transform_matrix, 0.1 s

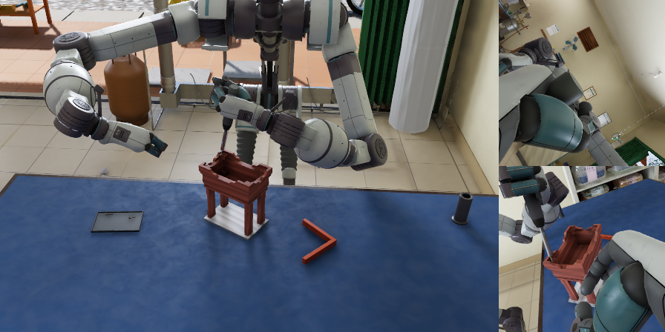R 603 -309 1020, -66 28 -70, 44 90 -6, 2, tips 24 42 133, 27 75 135, 9 54 93. L 491 -131 1175, -79 -57 23, -61 78 -15, 0, tips 48 -80 126, 30 -52 80, 7 -50 80. Base. Camera 1868 71 1803, -83 -7 -55, -8 100 0
right matrix: -0.609 0.440 -0.660 0.603 0.343 0.896 0.281 -0.309 0.716 -0.055 -0.696 1.020; gripper: 0.002; thumb: 0.024 0.042 0.133; index: 0.027 0.075 0.135; middle: 0.009 0.054 0.093
left matrix: 0.098 -0.606 -0.790 0.491 0.256 0.782 -0.568 -0.131 0.962 -0.146 0.232 1.175; gripper: 0.000; thumb: 0.048 -0.080 0.126; index: 0.030 -0.052 0.080; middle: 0.007 -0.050 0.080
base: 0.000 0.000 0.000

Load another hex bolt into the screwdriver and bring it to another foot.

right matrix: -0.609 0.440 -0.660 0.602 0.343 0.896 0.281 -0.309 0.715 -0.055 -0.696 1.021; index: 0.027 0.074 0.135; middle: 0.009 0.054 0.092
left matrix: 0.093 -0.604 -0.791 0.490 0.252 0.783 -0.568 -0.132 0.963 -0.146 0.225 1.173; thumb: 0.044 -0.089 0.119; index: 0.031 -0.056 0.069; middle: 0.007 -0.051 0.076
